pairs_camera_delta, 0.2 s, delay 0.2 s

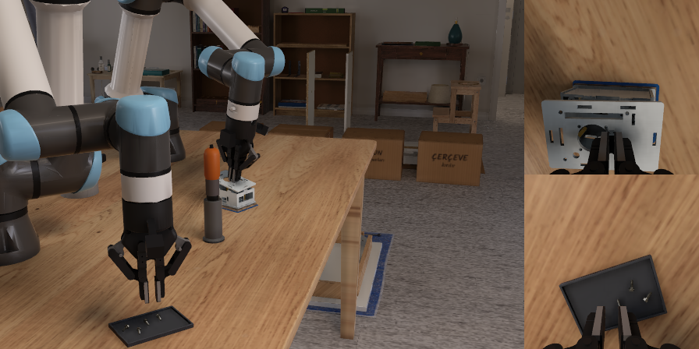R -173 175 1047, 0 96 28, -97 7 -25, 12. L -68 -6 1653, -13 90 42, 76 37 -54, 4. Camera 524, 0 -96 -27

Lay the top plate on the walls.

R: position x=+0 y=+0 z=+0 | L: position x=+0 y=+3 z=+1 rotation rx=+0.1 ry=+0.0 rz=+0.0 grip=-4
